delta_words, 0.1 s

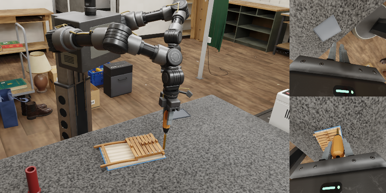R 133 626 1038, -3 100 -1, 36 0 -93, 31. L 181 637 1466, 0 100 0, -94 0 35, 12. Base. Camera 829, 2 44 90, 100 -5 0

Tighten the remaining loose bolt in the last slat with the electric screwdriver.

R left 1 down 3 away 1 tipaway 0 close 31 L left 1 up 1 B500500500
